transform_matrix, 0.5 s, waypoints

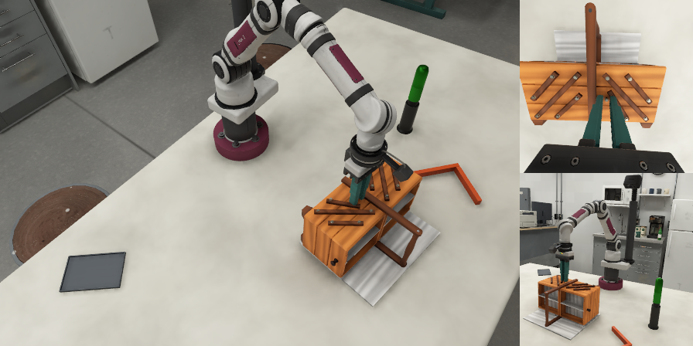R 443 -88 174, 0 0 -100, -19 -98 0, 12. Camera 645 -603 921, -44 45 -78, 77 64 -6
matrix: 0.982 -0.190 0.002 0.443 -0.190 -0.982 -0.003 -0.088 0.002 0.003 -1.000 0.174; gripper: 0.012

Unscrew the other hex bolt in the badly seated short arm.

matrix: 0.982 -0.191 0.000 0.442 -0.191 -0.982 -0.003 -0.089 0.001 0.003 -1.000 0.173; gripper: 0.006
